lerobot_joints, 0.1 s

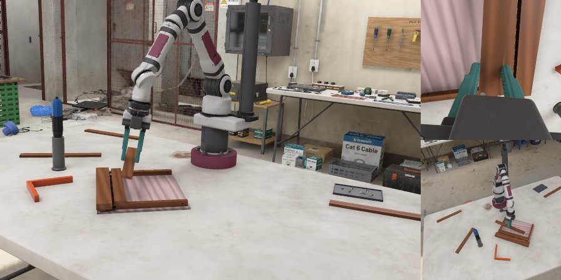R joints 3 30 113 -22 38 -43, 391 -46 93, 9 -12 -99, 64 -75 15, 30. Camera 1323 849 468, -81 -53 -24, -56 83 5
{"j1.pos": 2.7, "j2.pos": 29.5, "j3.pos": 112.6, "j4.pos": -21.9, "j5.pos": 38.2, "j6.pos": -42.9, "grip.pos": 37}

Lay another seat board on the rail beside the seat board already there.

{"j1.pos": -1.4, "j2.pos": 34.5, "j3.pos": 108.3, "j4.pos": -21.7, "j5.pos": 36.3, "j6.pos": -43.9, "grip.pos": 0}
